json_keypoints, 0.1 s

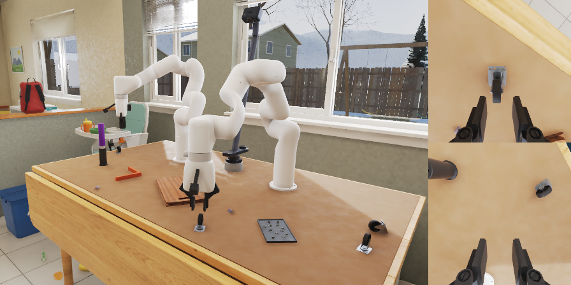R 272 -630 211, 0 0 -100, -65 -76 0, 32. L 610 299 90, 0 0 -100, 54 -84 0, 32. Camera 1305 929 500, -76 -62 -21, -64 77 2
{"right": {"points": [271.7, -630.7, 330.7, 288.7, -610.5, 210.8, 254.7, -649.9, 210.6]}, "left": {"points": [609.2, 299.5, 209.6, 623.6, 277.4, 89.7, 595.5, 321.5, 89.5]}}

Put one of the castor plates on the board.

{"right": {"points": [262.3, -662.2, 303.0, 284.3, -647.7, 183.1, 240.4, -675.6, 182.9]}, "left": {"points": [608.9, 298.7, 208.9, 623.8, 276.9, 88.9, 595.2, 320.8, 88.9]}}
